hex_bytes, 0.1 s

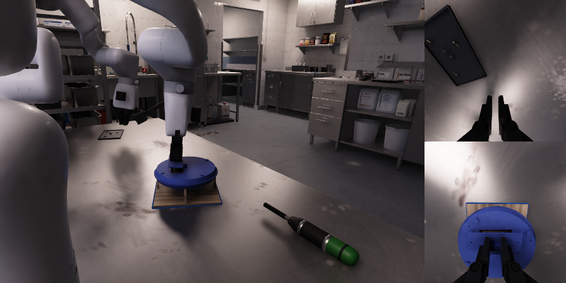R -92 226 634, -8 100 -4, -13 3 99, 17. L -382 249 1100, -14 98 -13, 97 11 -20, 10. Camera 343, 0 30 95, 100 -1 0

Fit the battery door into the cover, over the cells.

800800800800800800FF98A277781D7857C06A7E34
